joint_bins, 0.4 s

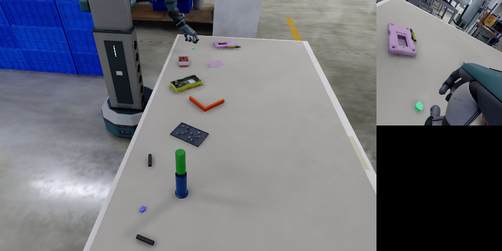R joints 104 56 112 -27 18, -42 -525 810, 17 -9 -98, -47 -88 0, 15, tips 17 26 107, 17 68 108, 6 43 74. Torso joints 710. Base. Camera -1743 -731 1551, 74 10 -66, 13 -99 0

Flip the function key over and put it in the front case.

127 131 126 127 129 40 128 128 128 128 128 128 128 128 128 128 128 128 128
